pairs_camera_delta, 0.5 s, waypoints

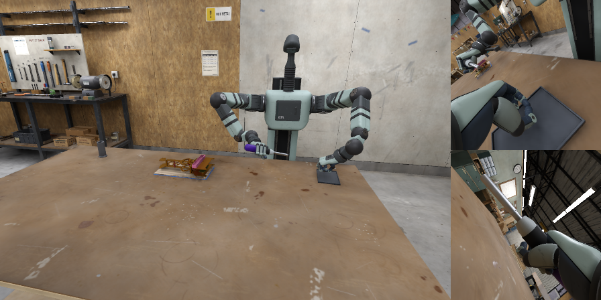R 166 49 1134, -5 90 -44, 24 -42 -87, 0, tips 29 53 87, 16 30 59, 5 30 58, -8 27 53. L 483 108 1199, 6 82 57, 92 18 -35, 0, tips 15 -32 90, 16 -43 91, 6 -38 53, -9 -36 47. Base. Camera 526, 0 -94 -34

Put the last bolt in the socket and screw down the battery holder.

R: position x=+0 y=-1 z=+1 rotation rx=+0.2 ry=+0.0 rz=+0.0 thumb thumb_x=-1 thumb_y=+2 thumb_z=-1 index index_x=+1 index_y=+7 index_z=-12 middle middle_x=+1 middle_y=+8 middle_z=-11 ring ring_x=+0 ring_y=+9 ring_z=-7 | L: position x=+3 y=-1 z=+0 rotation rx=-0.2 ry=+13.7 rz=+4.6 thumb thumb_x=+1 thumb_y=-3 thumb_z=-2 index index_x=+0 index_y=+4 index_z=-2 ring ring_x=+0 ring_y=+0 ring_z=+0 | base forward=+0 left=+0 turn_left=+0.0
